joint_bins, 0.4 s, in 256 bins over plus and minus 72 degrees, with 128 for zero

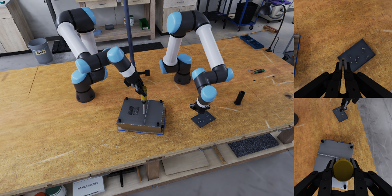R joints 20 -2 106 120 66 -55, 468 -23 313, 10 46 -88, 98 -20 1, 36. L joints 0 18 101 95 98 -18, 529 323 124, -41 15 -90, 33 94 0, 3. Camera 1235 -185 999, -71 17 -69, 25 97 -2

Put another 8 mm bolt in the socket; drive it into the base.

142 145 107 130 132 142 78 130 149 96 82 116 153 11
